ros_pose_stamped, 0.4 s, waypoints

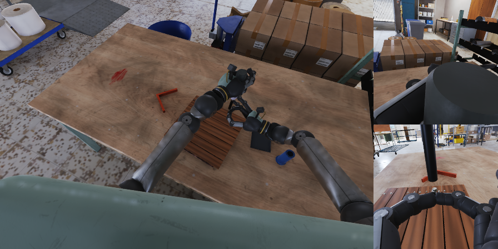R 580 -118 157, 41 91 -3, 91 -41 1, 0, tips 0 -8 128, 23 84 142, 0 5 130, -23 85 142. L 640 -158 340, 77 -64 5, -64 -77 2, 0, tips 0 -1 138, 23 31 53, 0 17 78, -23 34 48. Base. Camera 122 7 767, 51 7 -86, 14 -99 0
right_pose: {position: {x: 0.5799, y: -0.1185, z: 0.1569}, orientation: {x: -0.602, y: -0.392, z: -0.585, w: 0.376}}
right_gripper: {position: 0.0000}
right_thumb: {thumb_x: 0.0000, thumb_y: -0.0078, thumb_z: 0.1284}
right_index: {index_x: 0.0230, index_y: 0.0841, index_z: 0.1421}
right_middle: {middle_x: 0.0000, middle_y: 0.0055, middle_z: 0.1303}
right_ring: {ring_x: -0.0230, ring_y: 0.0846, ring_z: 0.1419}
left_pose: {position: {x: 0.6397, y: -0.1583, z: 0.3405}, orientation: {x: 0.650, y: -0.228, z: 0.678, w: 0.254}}
left_gripper: {position: 0.0000}
left_thumb: {thumb_x: 0.0000, thumb_y: -0.0012, thumb_z: 0.1376}
left_index: {index_x: 0.0230, index_y: 0.0313, index_z: 0.0530}
left_middle: {middle_x: 0.0000, middle_y: 0.0168, middle_z: 0.0775}
left_ring: {ring_x: -0.0230, ring_y: 0.0342, ring_z: 0.0483}
base: {forward: 0.0000, left: 0.0000, turn_left: 0.000}

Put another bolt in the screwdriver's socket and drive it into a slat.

right_pose: {position: {x: 0.5797, y: -0.1184, z: 0.1570}, orientation: {x: -0.602, y: -0.392, z: -0.585, w: 0.375}}
right_thumb: {thumb_x: 0.0000, thumb_y: -0.0052, thumb_z: 0.1264}
right_index: {index_x: 0.0230, index_y: 0.0844, index_z: 0.1419}
right_middle: {middle_x: 0.0000, middle_y: 0.0017, middle_z: 0.1284}
right_ring: {ring_x: -0.0230, ring_y: 0.0837, ring_z: 0.1418}
left_pose: {position: {x: 0.6330, y: -0.1676, z: 0.3295}, orientation: {x: 0.633, y: -0.280, z: 0.654, w: 0.306}}
left_thumb: {thumb_x: 0.0000, thumb_y: -0.0176, thumb_z: 0.1304}
left_index: {index_x: 0.0210, index_y: -0.0098, index_z: 0.0203}
left_middle: {middle_x: 0.0020, middle_y: -0.0122, middle_z: 0.0195}
left_ring: {ring_x: -0.0210, ring_y: -0.0118, ring_z: 0.0194}
base: {forward: 0.0001, left: 0.0000, turn_left: 0.000}
